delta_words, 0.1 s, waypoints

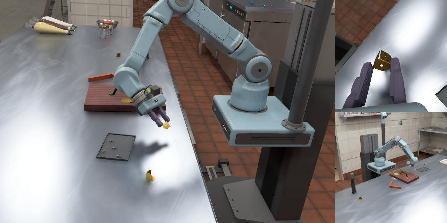R 10 535 1035, 64 62 -46, -59 2 -80, 30. Base. Camera 586, 3 43 90, 100 -7 0

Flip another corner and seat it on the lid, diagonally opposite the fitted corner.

R left 3 up 18 away 38 tipaway 7 cw 18 tipleft 7 close 5 B500500500
